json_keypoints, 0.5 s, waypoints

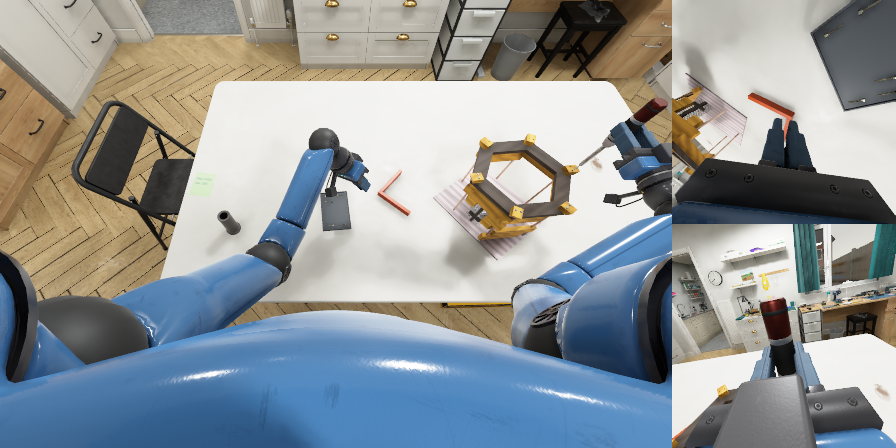R 555 -665 363, 100 1 1, 1 -100 0, 29. L 565 -86 124, 3 -52 -86, 60 69 -40, 8. Base. Head 0 64. Camera 92 -1 826, 44 0 -90, 0 -100 0
{"right": {"points": [435.2, -667.0, 362.7, 554.8, -640.6, 363.3, 555.5, -690.0, 363.3]}, "left": {"points": [561.2, -23.8, 227.0, 573.6, -76.0, 118.7, 556.6, -95.7, 130.0]}, "base": [0.0, 0.0, 0.000], "head": [0.001, 1.119]}

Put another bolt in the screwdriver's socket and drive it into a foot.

{"right": {"points": [435.0, -666.7, 363.4, 554.9, -655.0, 364.2, 555.1, -675.0, 364.2]}, "left": {"points": [571.2, 1.8, 209.1, 586.1, -19.5, 91.0, 558.8, -29.6, 93.0]}, "head": [0.004, 1.119]}
